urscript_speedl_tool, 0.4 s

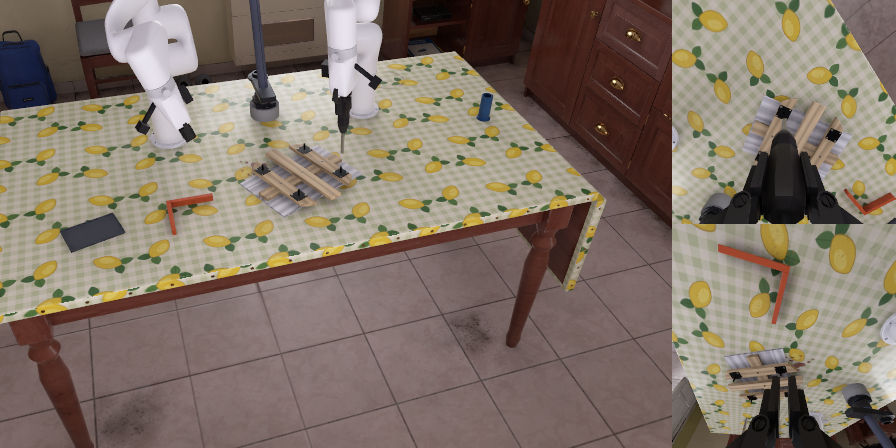R -375 970 1501, 27 95 17, -54 0 84, 8. L 44 933 1598, 5 100 -1, -37 1 -93, 31. Camera 1961, 2 65 76, 100 -3 0

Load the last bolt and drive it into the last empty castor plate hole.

speedl(in_tool([0.000, 0.000, 0.000, 0.00, 0.00, 0.00]), a=5) # right
rq_move(229) # right
speedl(in_tool([-0.213, 0.069, 0.039, 0.00, 0.00, 0.00]), a=5) # left
rq_move(255) # left
